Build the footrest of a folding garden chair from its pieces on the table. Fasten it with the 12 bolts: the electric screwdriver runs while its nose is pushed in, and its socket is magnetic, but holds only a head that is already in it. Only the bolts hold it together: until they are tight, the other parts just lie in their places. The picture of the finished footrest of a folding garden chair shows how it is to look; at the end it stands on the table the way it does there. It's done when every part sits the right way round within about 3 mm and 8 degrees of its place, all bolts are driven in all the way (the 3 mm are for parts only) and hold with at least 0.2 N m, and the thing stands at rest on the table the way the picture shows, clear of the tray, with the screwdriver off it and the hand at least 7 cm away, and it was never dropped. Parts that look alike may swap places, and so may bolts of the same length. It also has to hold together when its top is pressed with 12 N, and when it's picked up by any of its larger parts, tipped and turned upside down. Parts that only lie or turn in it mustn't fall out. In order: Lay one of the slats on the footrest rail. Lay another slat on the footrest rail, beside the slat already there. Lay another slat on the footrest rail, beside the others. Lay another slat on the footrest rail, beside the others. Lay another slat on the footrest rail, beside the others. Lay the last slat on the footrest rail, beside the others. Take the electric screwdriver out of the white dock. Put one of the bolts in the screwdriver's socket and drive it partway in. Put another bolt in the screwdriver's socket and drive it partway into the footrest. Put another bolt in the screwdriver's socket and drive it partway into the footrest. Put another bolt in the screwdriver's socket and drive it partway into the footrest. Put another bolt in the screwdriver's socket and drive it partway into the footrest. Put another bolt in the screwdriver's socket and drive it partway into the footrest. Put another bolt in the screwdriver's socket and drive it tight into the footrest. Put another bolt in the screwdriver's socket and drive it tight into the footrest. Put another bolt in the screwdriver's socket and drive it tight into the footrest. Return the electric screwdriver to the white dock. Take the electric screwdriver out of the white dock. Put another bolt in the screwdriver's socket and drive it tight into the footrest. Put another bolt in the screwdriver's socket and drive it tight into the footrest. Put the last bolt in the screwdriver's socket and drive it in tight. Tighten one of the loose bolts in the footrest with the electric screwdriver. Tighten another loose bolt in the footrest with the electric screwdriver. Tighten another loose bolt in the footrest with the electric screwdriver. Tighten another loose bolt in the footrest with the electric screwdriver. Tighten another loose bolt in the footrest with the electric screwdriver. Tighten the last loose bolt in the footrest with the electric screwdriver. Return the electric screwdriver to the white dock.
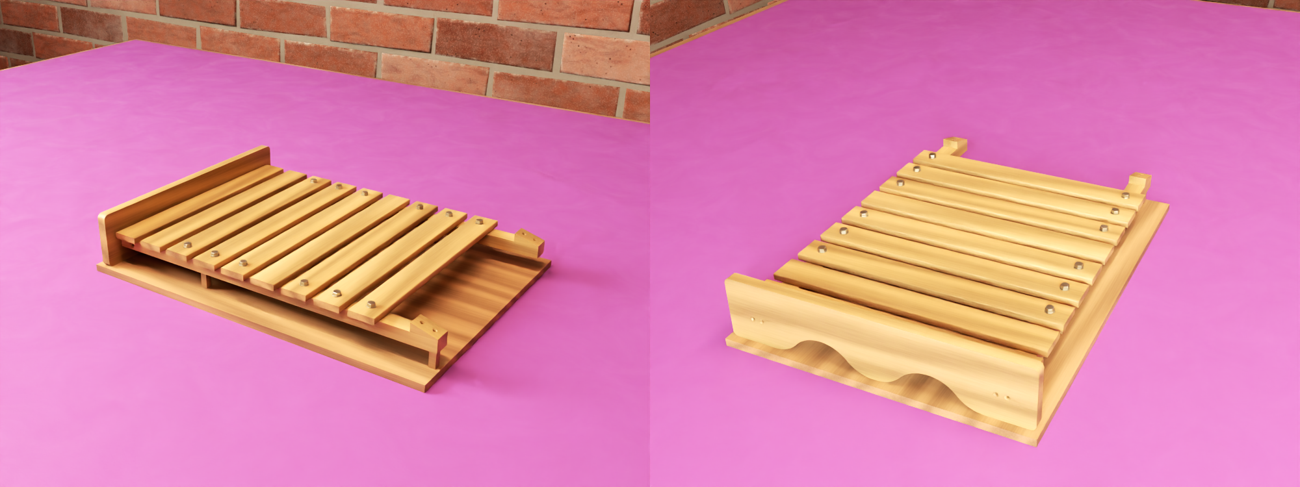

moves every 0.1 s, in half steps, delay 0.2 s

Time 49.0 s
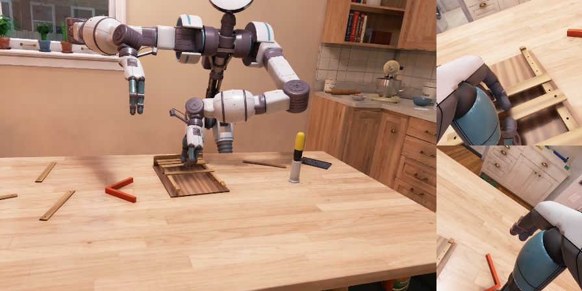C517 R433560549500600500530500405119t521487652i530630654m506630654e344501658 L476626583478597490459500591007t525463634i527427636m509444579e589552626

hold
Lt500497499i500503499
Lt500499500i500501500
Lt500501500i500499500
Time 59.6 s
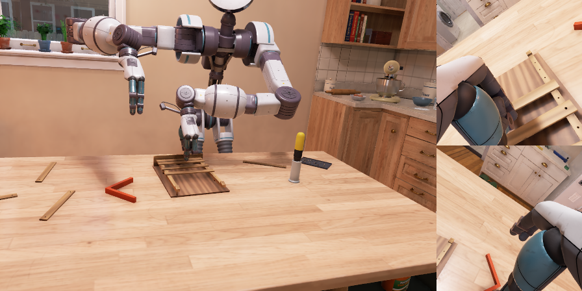C517 R433560549500600500530500404119t521487652i530630654m506630654e344501657 L479615582500600500458500591000t529446600i526440654m508446593e581560628

L538506557
L539508559e544510520
L533518546
L520532525
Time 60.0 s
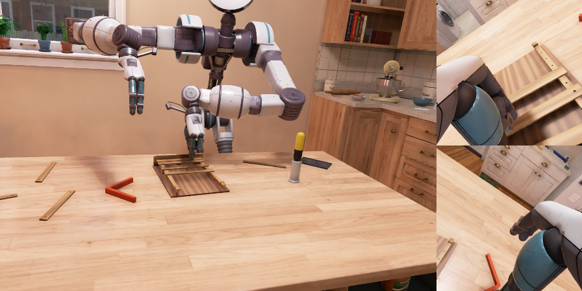C517 R433560549500600500530500405119t521487652i530630654m506630654e344501658 L485615591500600500458500591000t529446600i526440654m508446593e589562632

L508536509
L503526500
L501516499
L501514499
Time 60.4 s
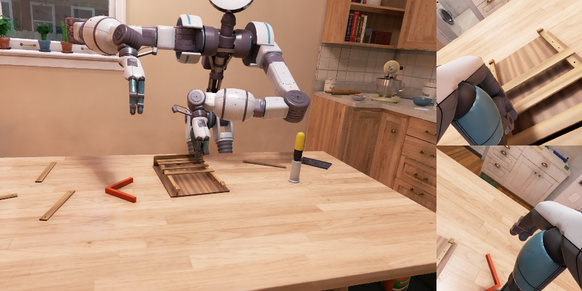C517 R433560549500600500530500404119t521487652i530630654m506630654e344501658 L489621596500600500458500591000t529446600i526440654m508446593e592565634

L503512495
L505510493
L503504495
L501498499
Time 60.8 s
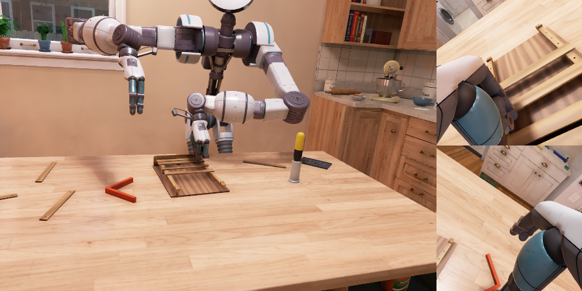C517 R433560549500600500530500404119t521487652i530630654m506630654e344501658 L489624595500600501458500591000t529446600i526440654m508446593e592566635

L500484500e502488493
L500470500
L489460494
L472464487
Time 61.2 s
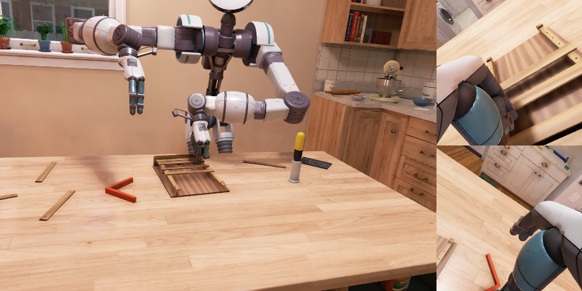C517 R433560549500600500530500405119t521487652i530630654m506630654e344501658 L490622595500600500458500591000t529446600i526440654m508446593e592564634

L454472479e455488476
L441482472
L444490473
L454496479
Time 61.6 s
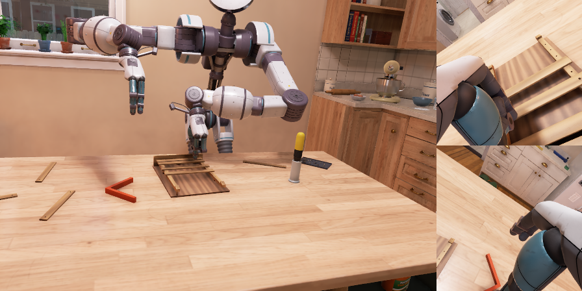C517 R433560549500600500530500404119t521487652i530630654m506630654e344501657 L483616592500600501458500591000t529446600i526440654m508446593e584562630

L472498487
L488498495e489494494
hold
hold
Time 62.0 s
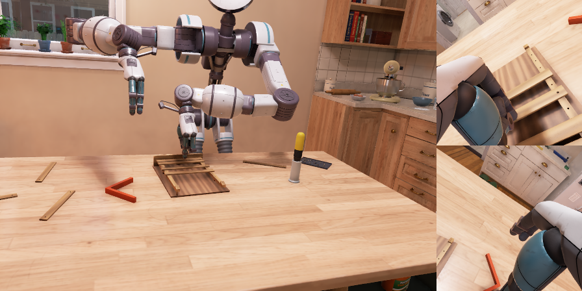C517 R433560549500600500530500404119t521487652i530630654m506630654e344501657 L475615588501600501458499591000t529446600i526440654m508446593e577562628

hold
hold
hold
hold
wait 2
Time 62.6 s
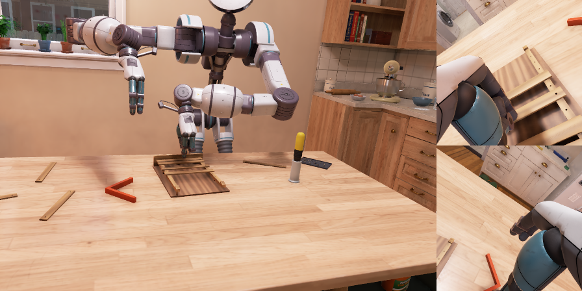C517 R433560549500600500530500404119t521487652i530630654m506630654e344501658 L475615588500600500458500591000t529446600i526440654m508446593e578561628

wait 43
L499488499
L499468499
L499442499
L500420500e500466482
L499404501e499450474
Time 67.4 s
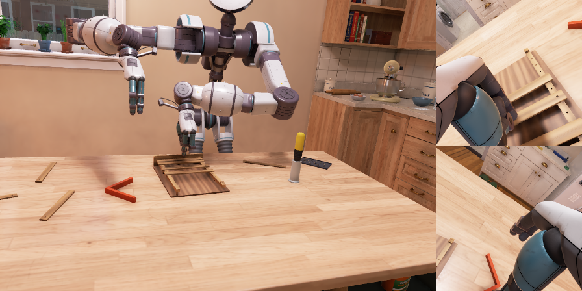C517 R433560549500600500530500405119t521487652i530630654m506630654e344501657 L475609588500600500458500591000t529446600i526440654m508446593e578560627

L500398500e501414459
L501398499e504378448
L502396496e506348447
L500398497e504344456
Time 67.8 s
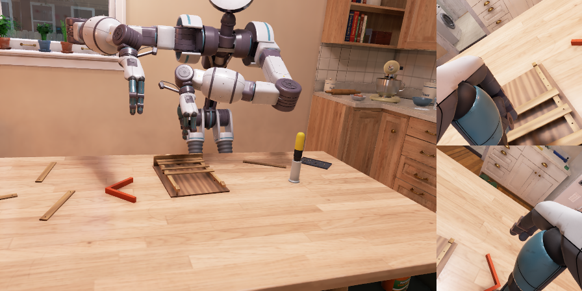C517 R433560549500600500530500404119t521487652i530630654m506630654e344501657 L475589588500600500458500591000t529446600i526440654m508446593e578544620

L501404499e503352468
L503424500e503382479
L501446501e501418489
L500470500
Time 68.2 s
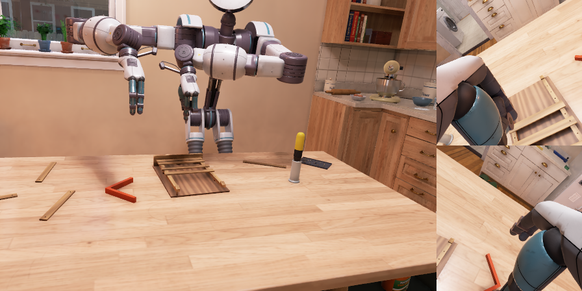C517 R433560549500600500530500405119t521487652i530630654m506630654e344501657 L475570588500600500458500591000t529446600i526440654m508446593e579515613

hold
hold
hold
hold
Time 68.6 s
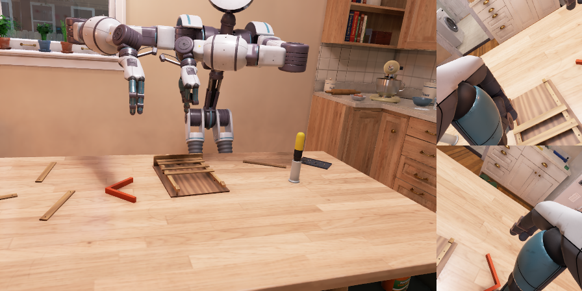C517 R433560549500600500530500404119t521487652i530630654m506630654e344501657 L475567588500600500458500591000t529446600i526440654m508446593e578510612

hold
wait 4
B499497500
B498494500
B497489500
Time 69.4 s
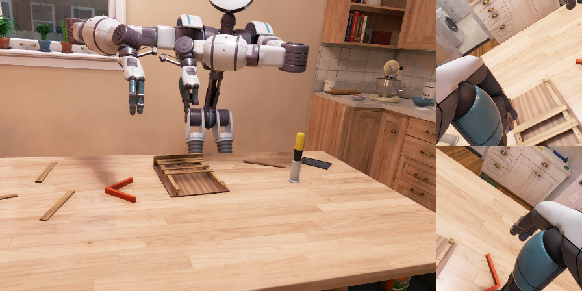C517 R433560549500600500530500404119t521487652i530630654m506630654e344501658 L475567588500600501458500591000t529446600i526440654m508446593e578510612

B495485500
B494480500
B493477500
B492473500
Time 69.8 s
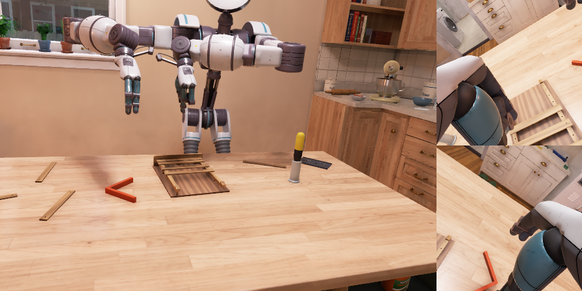C517 R427560549500600500530500404119t521487652i530630654m506630654e338501658 L469567588500600501458500591000t529446600i526440654m508446593e572510612

B490470501
B489467501
B489465500
B489463500
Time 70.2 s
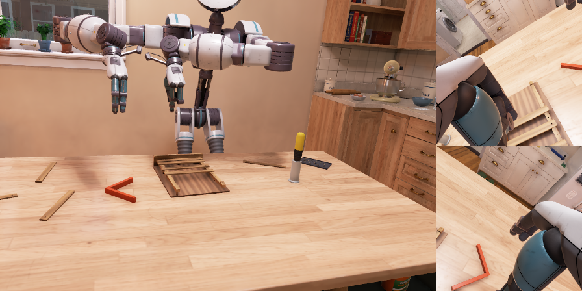C517 R415560549500600500530500405119t521487652i530630654m506630654e326501657 L457567588500600501458500591000t529446600i526440654m508446593e560510612

B488461500
B487460501
L500500500 B487459500
B487459500
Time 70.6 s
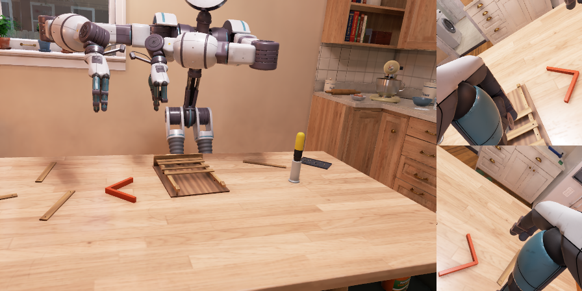C517 R398560549500600500530500405119t521487652i530630654m506630654e310501657 L441567588500600501458500591000t529446600i526440654m508446593e544510612

B487459500
B487459501
B488460501
B488462501
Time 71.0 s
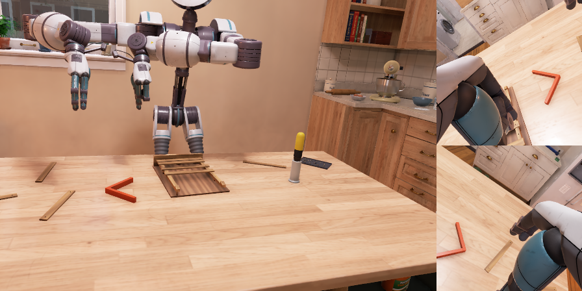C517 R381560549500600500530500405119t521487652i530630654m506630654e292501657 L423567588500600500458500591000t529446600i526440654m508446593e527510613

B489464500
B489466500
B490469500
B491473500
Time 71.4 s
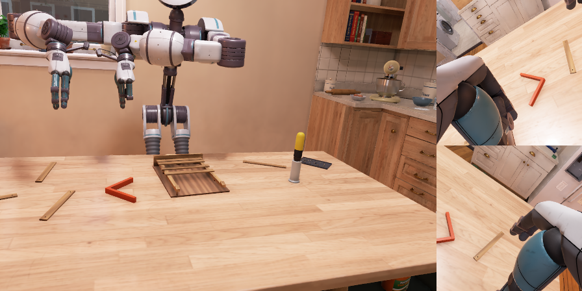C517 R366560549500600500530500405119t521487652i530630654m506630654e277501657 L408567588500600500458500591000t529446600i526440654m508446593e511510613

B493476500
B494479500
B495483501
B496488500
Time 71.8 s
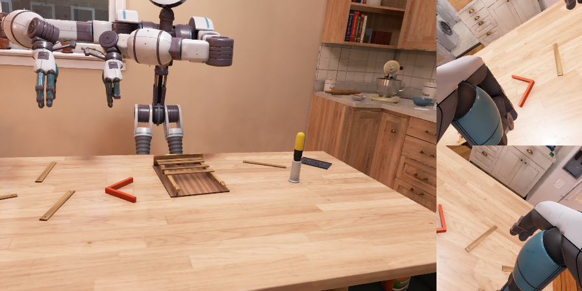C517 R355560549500600500530500405119t521487652i530630654m506630654e266501657 L397567588500600500458500591000t529446600i526440654m508446593e501510613

B497492500
hold
hold
hold
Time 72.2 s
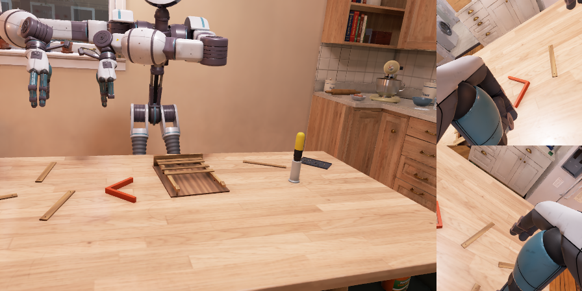C517 R351560549501600500530500405119t521487652i530630654m506630654e262501657 L393567588500600500458500591000t529446600i526440654m508446593e497510613

hold
hold
hold
hold
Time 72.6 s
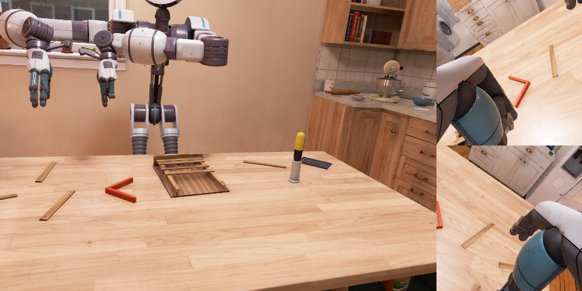C517 R352560549500600500530500405119t521487652i530630654m506630654e262501657 L394567588500600501458500591000t529446600i526440654m508446593e497510613

hold
hold
hold
hold
hold
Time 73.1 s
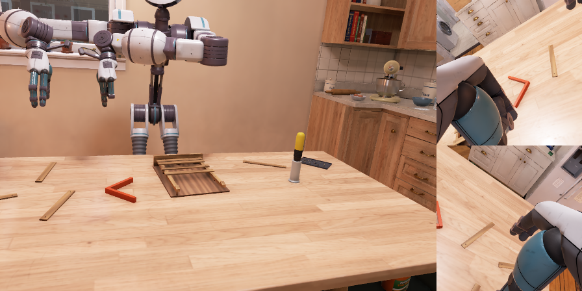C517 R351560549500600500530500405119t521487652i530630654m506630654e262501657 L394567588500600500458500591000t529446600i526440654m508446593e497510613

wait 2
Lt500499503i499496501
Lt499503524i497477505
Lt496526548i496453504
Lt493555549i496441499
Lt494560530i498457496
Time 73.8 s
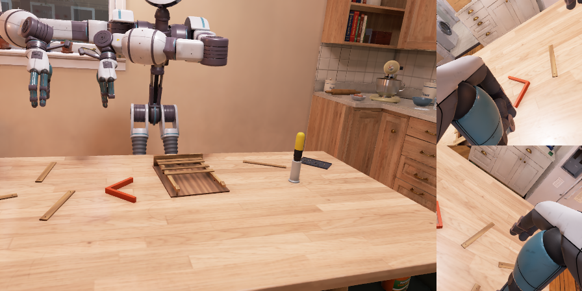C517 R351560549500600500530500405119t521487652i530630654m506630654e262501657 L394567588500600500458500591000t528449624i523418658m508446593e497510613

Lt496545507i499473494
Lt499522497i500489497
hold
Lt500504499
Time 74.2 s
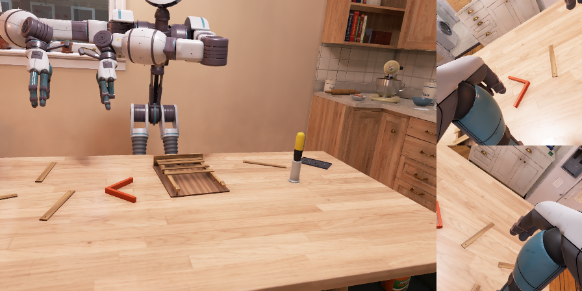C517 R351560549500600500530500405119t521487652i530630654m506630654e262501657 L394567588500600500458500591080t522510653i521373654m508446593e497510613

hold
hold
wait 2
L507498502t500492501i500503501
L515492505t500488501i500506502e518484502
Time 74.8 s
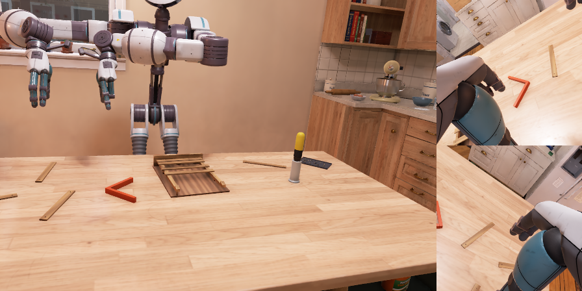C517 R351560549500600500530500405119t521487652i530630654m506630654e262501657 L394567588500600500458500591085t522514652i521370653m508446593e497510613

L532492506507502505500t500486501i500510502e542466508
L548494508516508512500t500488500i500511501e575472519
L562500512526510520500t500489500i500511500
L567504512528512523500t499489500i500510499
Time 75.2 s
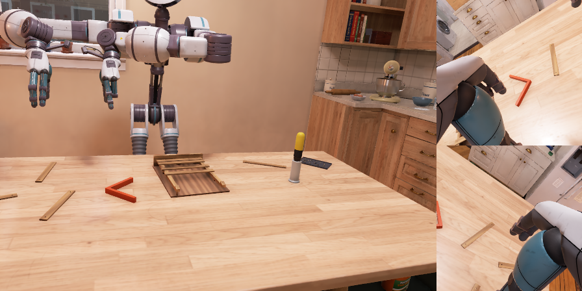C517 R351560549501600500530500405119t521487652i530630654m506630654e262501657 L399566590497600505460494591065t522499653i521381655m508446593e505506614

L571510514528514526500t500491497i500510500e619540549
L574512514525514528500t501490491i500510497
L581516519524512530500t502489483i500510491
L589518522522512531500t502491484i502510486e625574590
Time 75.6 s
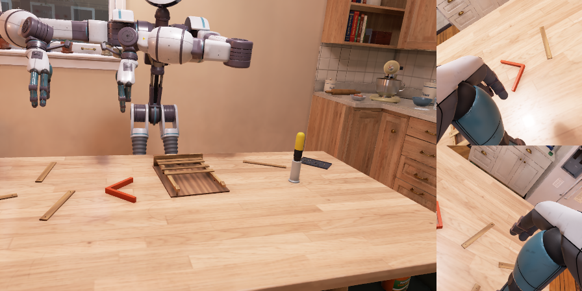C517 R352560549500600500530500405119t521487652i530630654m506630654e262501657 L412567593482595524471471591045t522486650i522394654m508446593e528513623

L598524526518512532500t501494489i503509484
L606528526514512531500t501494495i503509489
L609530526510510529500t500494498
L607530528505506527500t500496499e604536627
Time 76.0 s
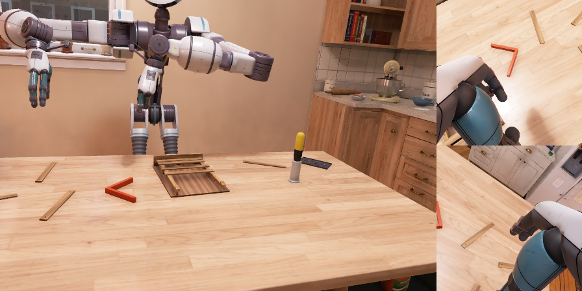C517 R351560549500600500530500405119t521487652i530630654m506630654e262501657 L431571598466586538486456589028t524476634i524408636m508446593e553526643

L603528529503504524500t500499500i500504500
L603526529501504523500
L603528529499504520500t500498500
L603532529496502517500t500499499e565504627
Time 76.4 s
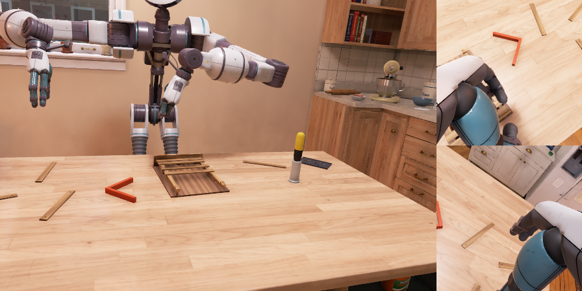C517 R351560549500600500530500405119t521487652i530630654m506630654e262501657 L451576604454578542498452588022t524472633i525413635m508446593e573532668

L602532530495500515500t500496499i500503499m500500497
L603532532494500514500t500495499i501505498m500501496
L604532533492500509500t500499501i500499500m500500501
L603530532490500506500t500501501e534478614
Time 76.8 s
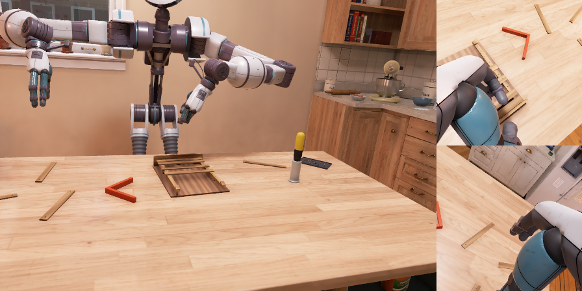C517 R351560549500600500530500405119t521487652i530630654m506630654e262501657 L472582609446574540504455589017t524469633i526416634m508446590e585533693

L602528530488500505500
L602532530487500503500
L602534530487498501500
L600534531487498498500
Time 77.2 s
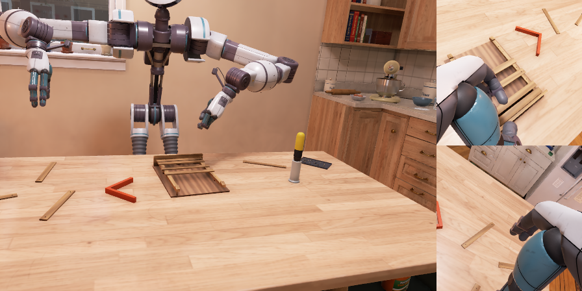C517 R351560549500600500530500405119t521487652i530630654m506630654e262501657 L492588615443575534506463593019t524469634i525414635m508446593e592528715

L600532531486500496500
L600532531486500494500
L599532530485502489500
L597532531484502488500
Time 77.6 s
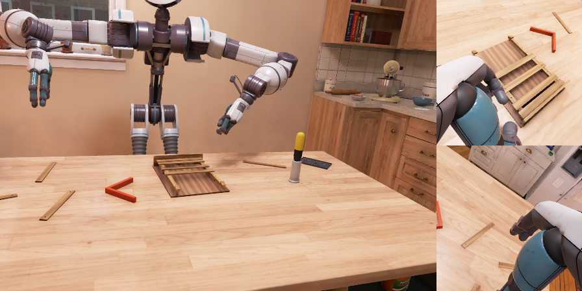C517 R351560549500600500530500405119t521487652i530630654m506630654e262501657 L513595620445579526505472596019t524470634i525414635m508446593e594522733

L595534531483504483500
L593536532483506481500
L590536532482508476500
L590538532480510472500
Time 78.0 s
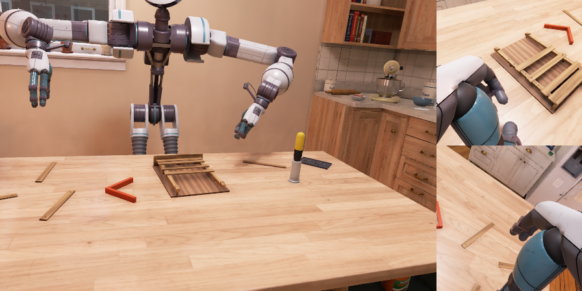C517 R351560549500600500530500405119t521487652i530630654m506630654e262501657 L533602626454587517505484599019t524470634i525414635m508446593e594516746

L583538530482512471500
L576536529483514469500
L569534524486514469500
L561534521488514471500
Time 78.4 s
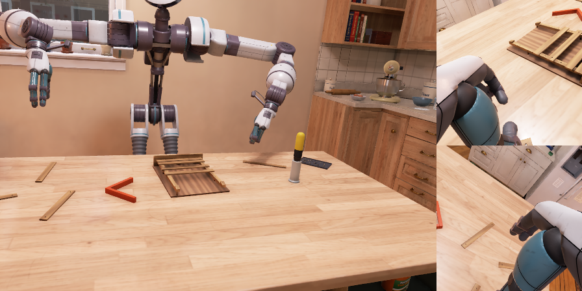C517 R351560549500600500530500405119t521487652i530630654m506630654e262501657 L551610631473596508511495599019t524470634i525414635m508446593e593510754

L549532516491512478500
L536528511495506488500
L521518505
L508510503
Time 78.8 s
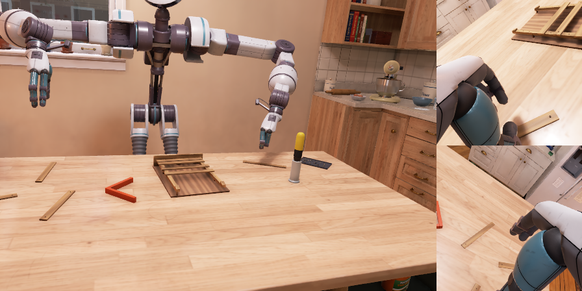C517 R351560549500600500530500405119t521487652i530630654m506630654e262501657 L562616634488599502519500598019t524470634i525414635m508446593e593509756

hold
L500500500
hold
hold
hold
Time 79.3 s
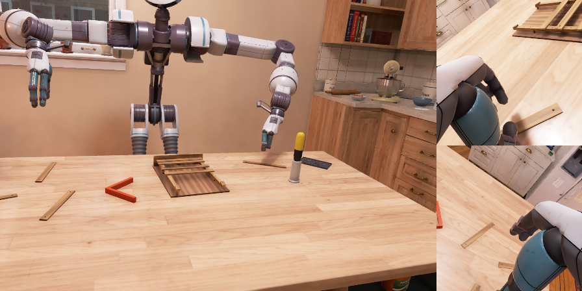C517 R351560549500600500530500405119t521487652i530630654m506630654e262501657 L563618635488599502519500598019t524470634i525414635m508446593e593509756

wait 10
L500506500
L501516499
L507534496
L512554492500498500500
L512566492e503528470
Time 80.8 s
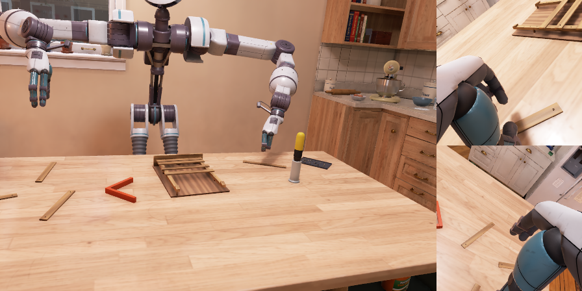C517 R351560549500600500530500405119t521487652i530630654m506630654e262501657 L563619634488599502519500598019t524470634i525414635m508446593e593511755

L506568495
L504552496
L500538503
L500520503
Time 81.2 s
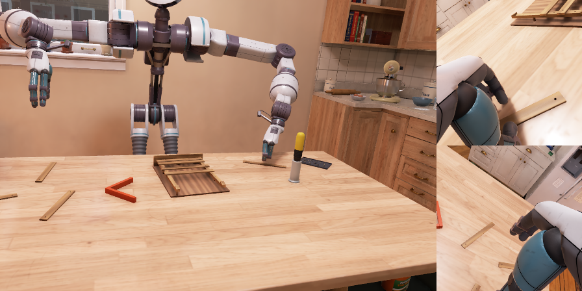C517 R352560549500600500530500405119t521487652i530630654m506630654e262501657 L565632633488599502518500598019t524470634i525414635m508446593e593516750

L499512501
L500510500
hold
hold
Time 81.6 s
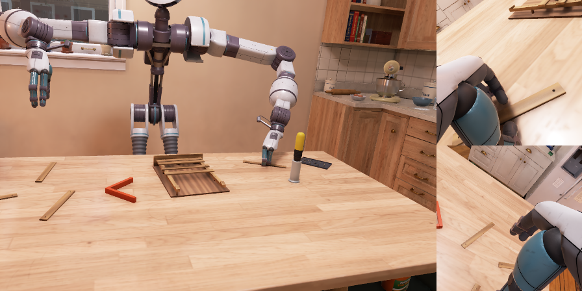C517 R351560549500600500530500405119t521487652i530630654m506630654e262501657 L565636633488599502518500598019t524470633i525414635m508446593e593518749

hold
hold
Li500500501
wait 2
L500504500
L499500499t499501501i499500501
L497498500t500497500i500503500
Lt500495500i501505500
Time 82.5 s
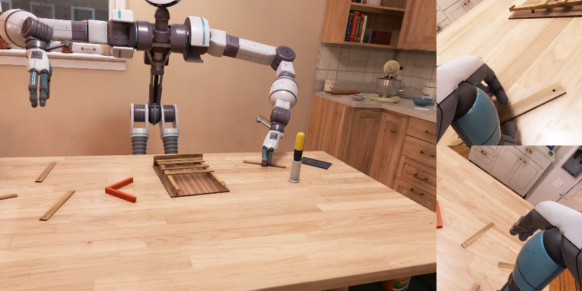C517 R351560549500600500530500405119t521487652i530630654m506630654e262501657 L565636633488599502518500598019t524470633i526414635m508446593e593518749

Li501505500
Li501505500
Lt500498500i500505500
Li500505500
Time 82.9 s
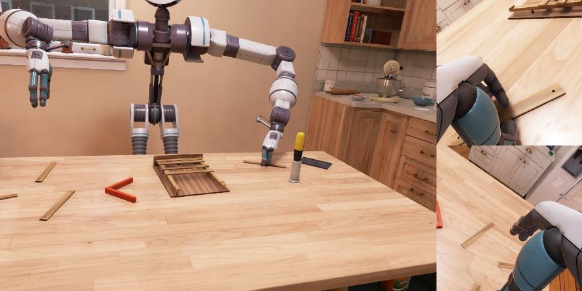C517 R351560549500600500530500405119t521487652i530630654m506630654e262501657 L565636633488599502518500598012t524466633i526419635m508446593e593518749

Lt500498500i501505500
Lt500497500i501505500
Lt500496500i501505500
Lt500501500i500501500
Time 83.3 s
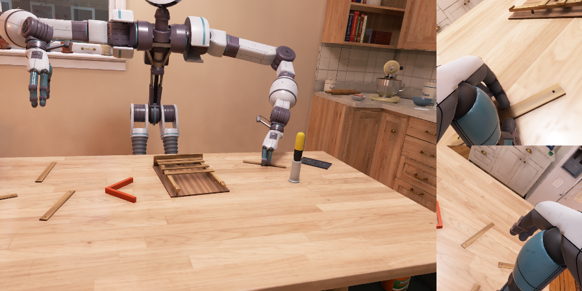C517 R351560549500600500530500405119t521487652i530630654m506630654e262501657 L565636633488599502518500598007t524463633i527425635m508446593e593518749

Lt500499499i500502499m500500499
Lt500497497i500504497m500501496
Lt500495498
Lt501494498i501505498m500500496
Lm500500496
